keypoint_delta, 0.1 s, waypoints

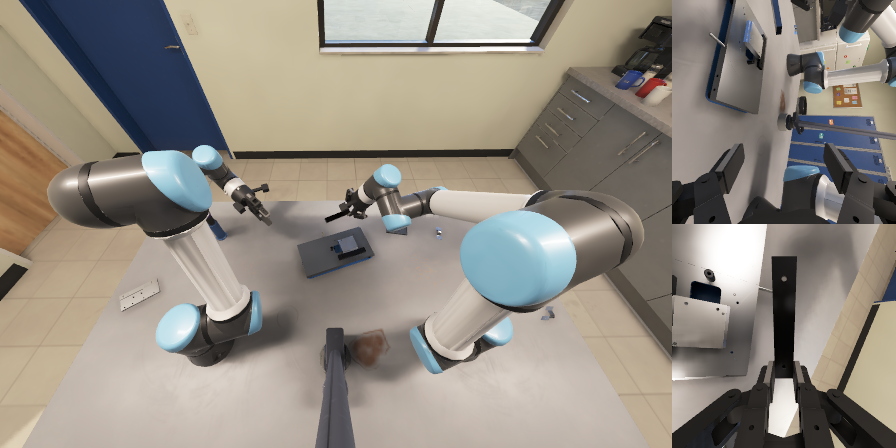R 56 697 595, -36 89 29, -45 -43 78, 20. L -256 655 518, 74 32 -59, 19 -94 -28, 84. Camera 1616, 0 80 60, 100 0 0

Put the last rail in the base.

R482551500571510445593544420 L409486430491579497454549538
